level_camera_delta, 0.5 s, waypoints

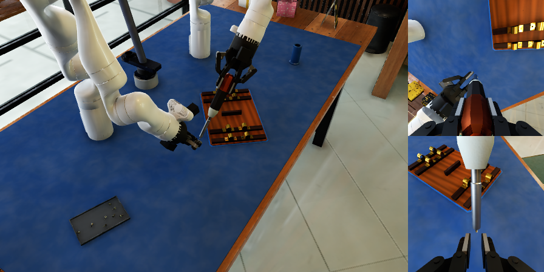R -32 752 754, 46 78 43, 68 1 -74, 16. L 68 598 846, -41 84 -36, 91 41 -7, 30. Camera 1617, 0 70 72, 100 0 0

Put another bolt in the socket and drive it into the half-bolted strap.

R464488468491495503493 L528477510492540474470
